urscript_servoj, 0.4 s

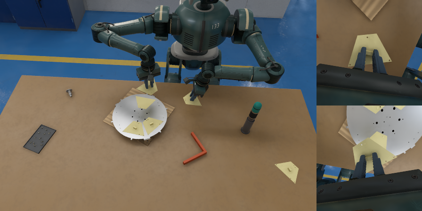R joints 99 70 -91 131 -84 92 35, 346 -256 174, 4 2 -100, 44 -90 0, 17. L joints 82 22 -91 115 -99 75 5, 345 -26 97, 0 -26 -97, -100 -3 1, 17. Torso joints 327. Base. Camera 1233 -150 1173, -60 -4 -80, -7 100 0
servoj([1.7231, 1.2187, -1.5870, 2.2786, -1.4718, 1.6025, 0.6041]) # right
rq_move(215) # right
servoj([1.4339, 0.3871, -1.5825, 2.0134, -1.7282, 1.3092, 0.0903]) # left
rq_move(215) # left
set_torso([0.327])
set_base([0.000, 0.000, 0.0000])

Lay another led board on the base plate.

servoj([1.6409, 1.5595, -1.5907, 2.3152, -1.5748, 1.4134, 0.2321]) # right
rq_move(230) # right
servoj([1.4318, 0.1029, -1.5710, 1.6887, -1.7161, 1.3118, 0.0473]) # left
rq_move(230) # left
